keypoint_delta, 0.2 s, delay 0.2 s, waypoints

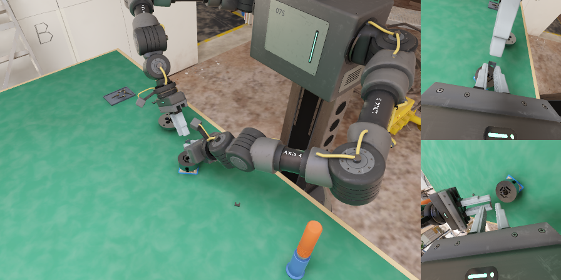R -84 676 716, 36 82 -46, -51 58 64, 21. L -62 709 688, -51 58 64, 79 0 62, 15. Base. Camera 827, 0 71 71, 100 0 0

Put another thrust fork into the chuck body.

R505511493496505507504496497 L501500500493501495505501504 B500500500
